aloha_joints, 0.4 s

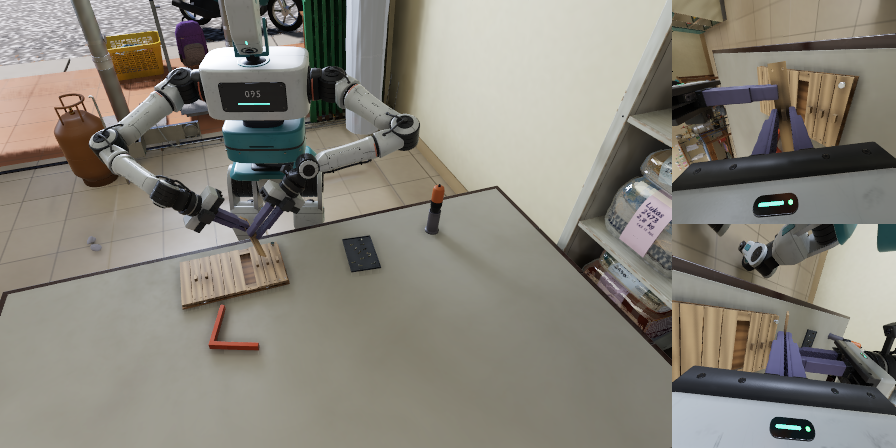R joints 71 38 -82 91 -62 69 17, 415 -28 895, -30 64 -70, -30 64 71, 2. L joints 78 47 -96 120 -117 38 -69, 443 11 892, 30 -63 -72, -37 61 -70, 20. Torso joints 355. Base. Camera 1388 282 1761, -75 -2 -66, -2 100 -2
[1.357, 0.819, -1.684, 2.098, -2.043, 0.659, -1.204, 0.16, 1.246, 0.664, -1.427, 1.581, -1.082, 1.206, 0.305, 0.02, 0.355, 0.000, 0.000, 0.000]

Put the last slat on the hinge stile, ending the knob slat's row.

[1.353, 0.815, -1.684, 2.095, -2.049, 0.658, -1.200, 0.00, 1.245, 0.663, -1.426, 1.580, -1.079, 1.206, 0.301, 0.00, 0.355, 0.000, 0.000, 0.000]
